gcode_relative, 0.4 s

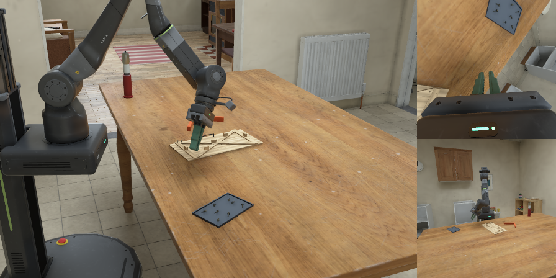R 492 -165 862, -25 -50 -83, -30 -77 55, 10. Base. Camera 490 -1420 1420, 3 92 -39, 100 -3 0

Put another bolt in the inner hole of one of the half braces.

G91 G1 X25.5 Y-68.0 Z-5.2 A6.3 B-8.1 C-22.2 S10.2
